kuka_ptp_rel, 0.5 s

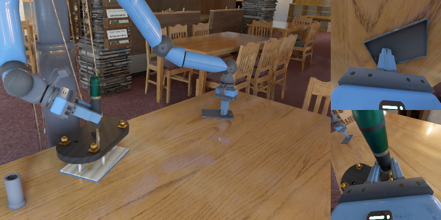R joints 8 2 104 58 -83 113, 526 -86 217, 38 80 -47, 90 -43 0, 30. L joints 54 28 53 0 -81 54, 378 632 15, 1 0 -100, -95 -32 -1, 2. Torso joints 724. Base. Camera 1291 -404 573, -74 55 -38, 58 81 3

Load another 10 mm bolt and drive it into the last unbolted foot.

R: PTP_REL {A1 0.00, A2 0.01, A3 1.12, A4 -0.12, A5 -0.60, A6 0.96}
R: GRIP(0.3)
L: PTP_REL {A1 0.02, A2 0.00, A3 -0.07, A4 0.01, A5 0.07, A6 -0.02}
L: GRIP(0.0)
